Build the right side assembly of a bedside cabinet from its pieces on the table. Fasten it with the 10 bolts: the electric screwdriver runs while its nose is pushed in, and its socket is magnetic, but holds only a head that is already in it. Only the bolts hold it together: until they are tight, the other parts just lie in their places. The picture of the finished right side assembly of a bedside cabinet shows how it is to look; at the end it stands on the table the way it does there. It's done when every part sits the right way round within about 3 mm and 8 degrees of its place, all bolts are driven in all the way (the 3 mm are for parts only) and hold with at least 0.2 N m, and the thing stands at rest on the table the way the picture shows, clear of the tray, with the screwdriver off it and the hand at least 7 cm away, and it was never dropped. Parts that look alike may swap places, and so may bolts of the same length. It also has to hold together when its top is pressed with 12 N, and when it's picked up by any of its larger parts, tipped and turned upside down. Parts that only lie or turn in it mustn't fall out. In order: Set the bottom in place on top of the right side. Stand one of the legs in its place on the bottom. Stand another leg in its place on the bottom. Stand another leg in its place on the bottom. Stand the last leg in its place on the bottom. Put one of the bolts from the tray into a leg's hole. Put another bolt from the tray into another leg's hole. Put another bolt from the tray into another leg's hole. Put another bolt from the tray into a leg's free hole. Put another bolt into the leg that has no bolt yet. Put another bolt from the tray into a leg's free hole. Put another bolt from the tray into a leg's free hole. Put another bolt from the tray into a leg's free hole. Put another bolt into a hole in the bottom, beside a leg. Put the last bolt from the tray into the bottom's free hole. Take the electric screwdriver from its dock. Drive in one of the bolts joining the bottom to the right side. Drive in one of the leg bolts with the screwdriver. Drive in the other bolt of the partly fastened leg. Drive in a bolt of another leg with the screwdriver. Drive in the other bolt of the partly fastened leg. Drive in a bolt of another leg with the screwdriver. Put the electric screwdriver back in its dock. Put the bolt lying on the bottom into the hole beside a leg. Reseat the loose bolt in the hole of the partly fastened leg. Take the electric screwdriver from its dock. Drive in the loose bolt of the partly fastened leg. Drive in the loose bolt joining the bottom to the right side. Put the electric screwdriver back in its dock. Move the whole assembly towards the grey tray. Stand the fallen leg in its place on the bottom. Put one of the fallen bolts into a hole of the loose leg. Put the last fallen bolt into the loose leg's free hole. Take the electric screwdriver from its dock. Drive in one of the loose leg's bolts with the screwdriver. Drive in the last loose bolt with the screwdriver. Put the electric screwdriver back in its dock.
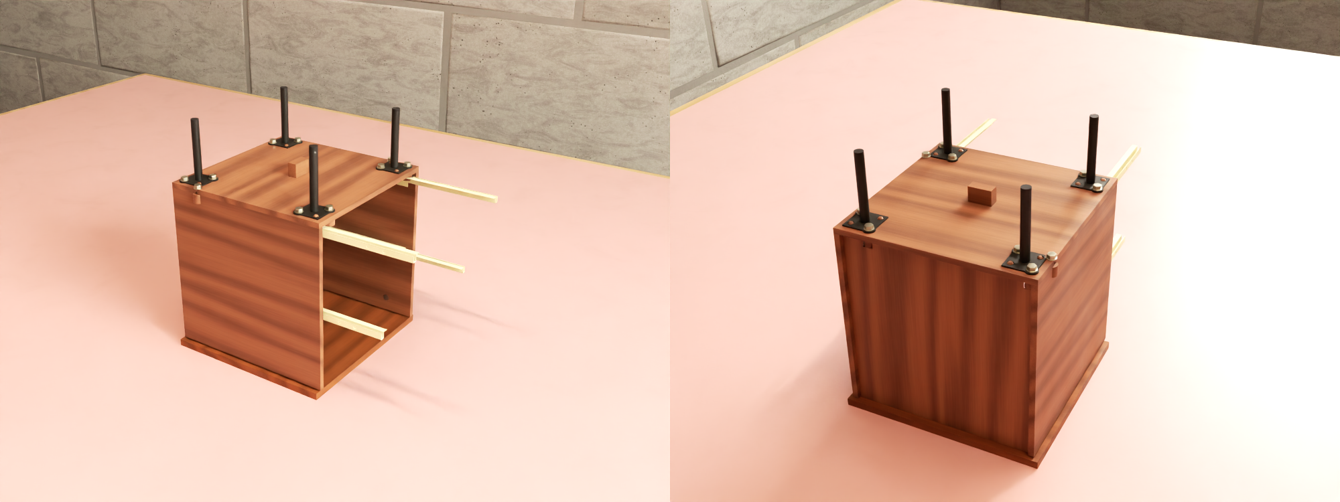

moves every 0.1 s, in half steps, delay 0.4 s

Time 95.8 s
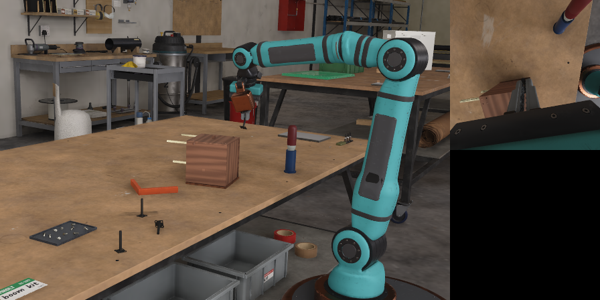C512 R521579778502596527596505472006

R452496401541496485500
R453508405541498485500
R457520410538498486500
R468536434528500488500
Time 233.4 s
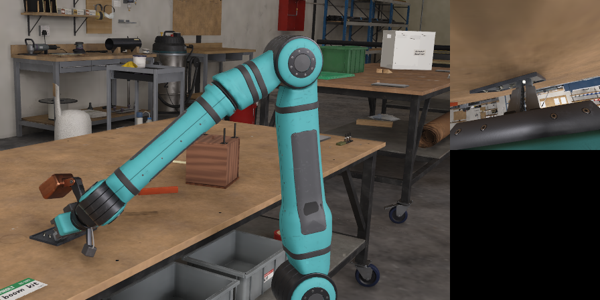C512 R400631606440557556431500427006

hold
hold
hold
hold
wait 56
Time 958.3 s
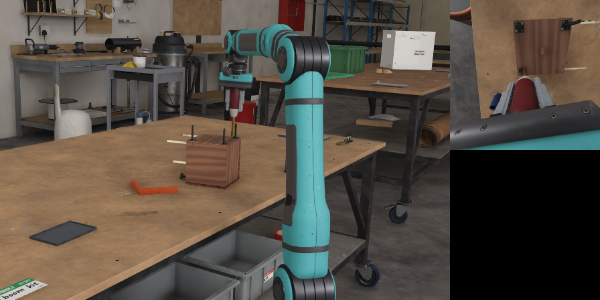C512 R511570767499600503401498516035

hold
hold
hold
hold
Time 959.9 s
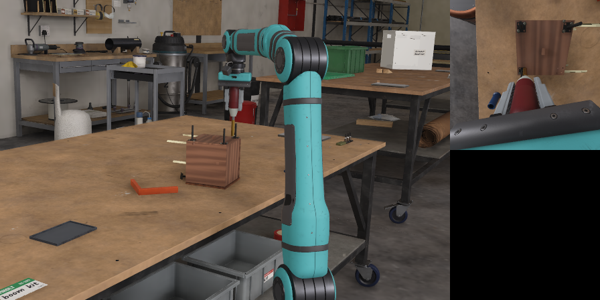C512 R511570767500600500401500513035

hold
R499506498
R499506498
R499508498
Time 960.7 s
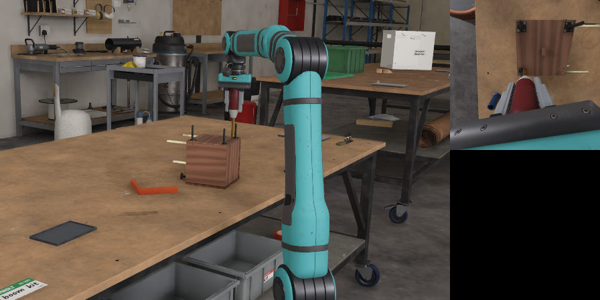C512 R511571767500600500401500513035

R500508500
hold
hold
hold
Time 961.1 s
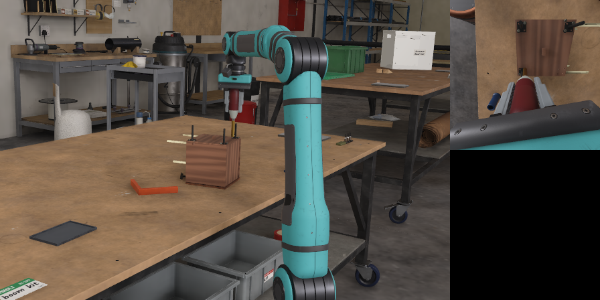C512 R511572767500600500401500513035

hold
hold
hold
hold
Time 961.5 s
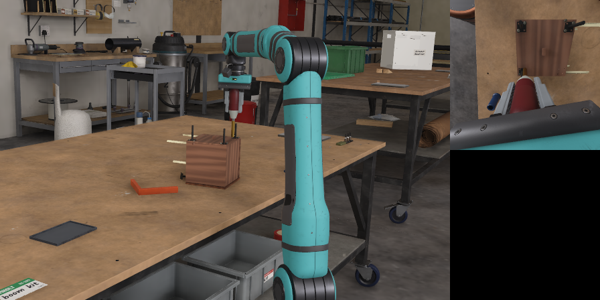C512 R511572767500600500401500513035

R499508498
hold
R498512499
R498514499
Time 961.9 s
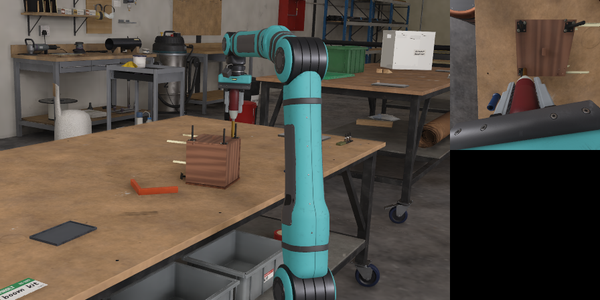C512 R511572767500600500401500513035

R498516499
R498518499
hold
R496518501
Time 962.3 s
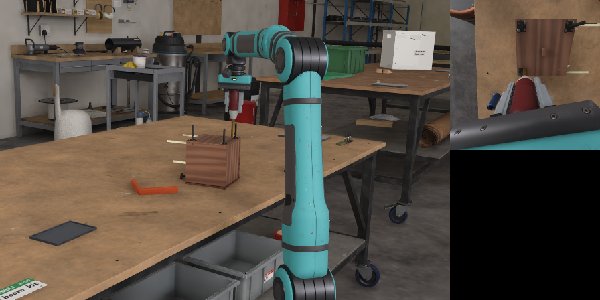C512 R511572767500600500401500513035

hold
hold
hold
hold
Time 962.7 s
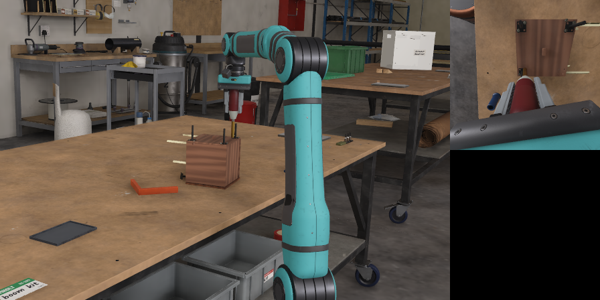C512 R511572767501600501401500513035

hold
hold
hold
hold
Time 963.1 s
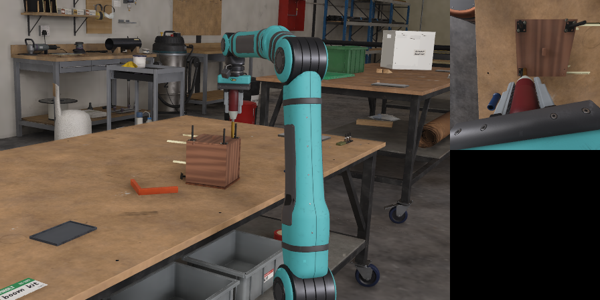C512 R510573767501600500401501513035

hold
hold
hold
hold
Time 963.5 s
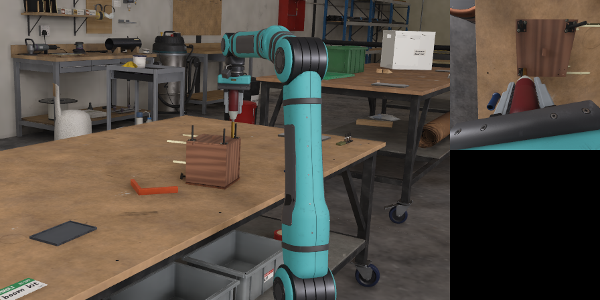C512 R510573767501600500401501512035

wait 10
R498514499
R499504498
R499494496
R498492499498500501500
R494494502495500497500
R491500506490500492500
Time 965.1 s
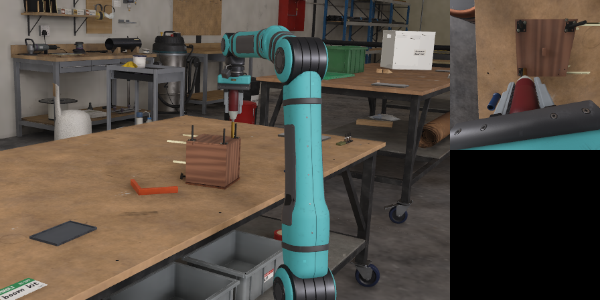C512 R510573767501600500401501513035

R489500511485500492500
R487500514482500488500
R485502514482500488500
R485502514482500486500
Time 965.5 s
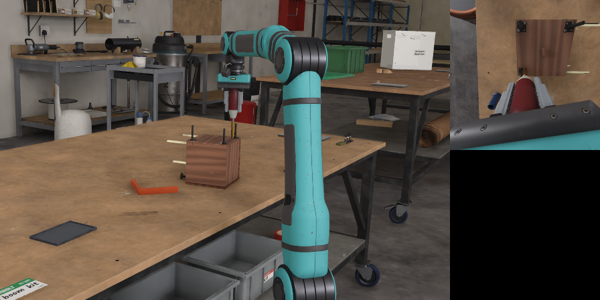C512 R510572767502600499401502513035

R485502512482500488500
R487502514482500488500
R487504514484500488500
R489506513485500490500
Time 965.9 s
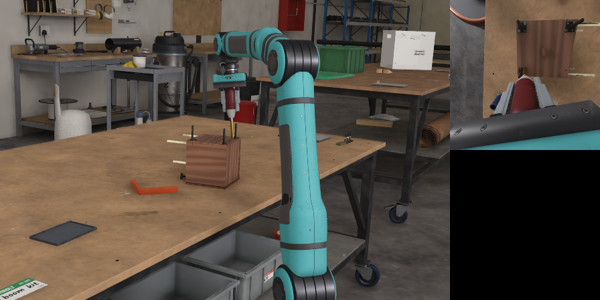C512 R508572770510599489401512512035

R489506511487500489500
R490502509490500492500
R493498506495500495500
R497492503
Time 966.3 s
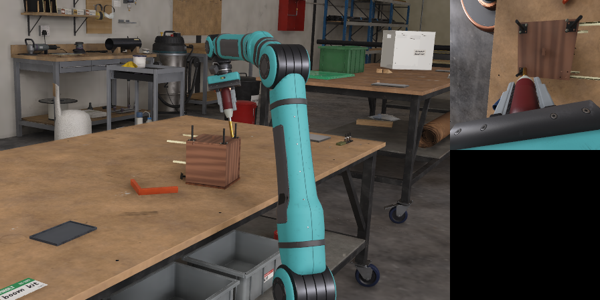C512 R506572772519595477403522510035

R499486502
hold
hold
R501494498
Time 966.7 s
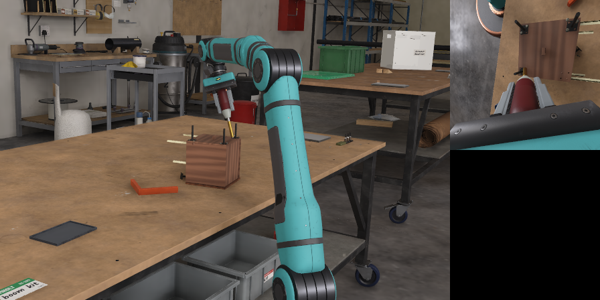C512 R505573774526591469405530507035

hold
hold
hold
hold
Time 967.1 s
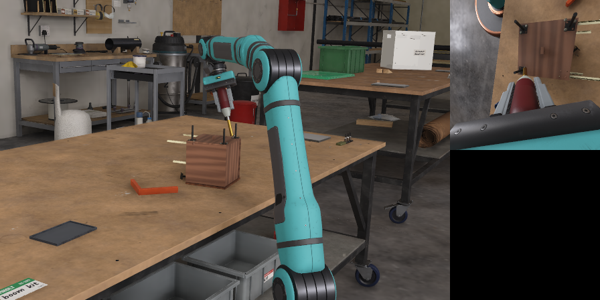C512 R504572775525592470405529508035

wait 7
R500482500505500505500
R501466504514502513500
R512452505522502519500
R526452503527502522500
R532466497529500521500
R530478490529500521500
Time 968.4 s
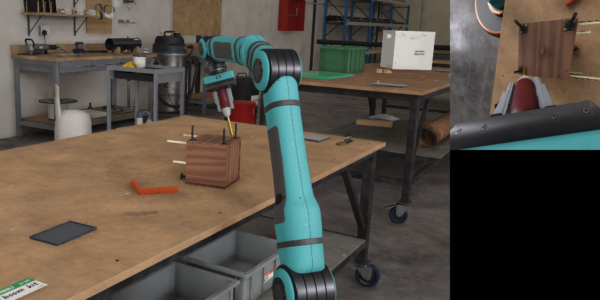C512 R504571775524592471404528508035

R524488481527500522500
R520492476527500522500
R515494479521500517500
hold
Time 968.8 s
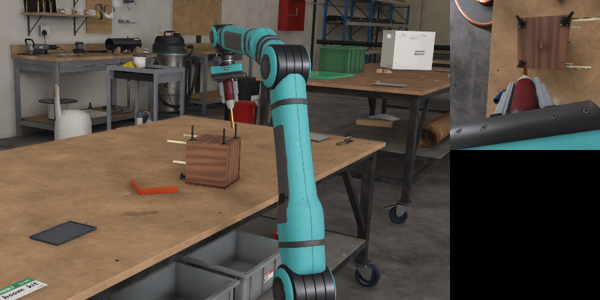C512 R508564776512598485402514512035

hold
hold
R501496498
hold
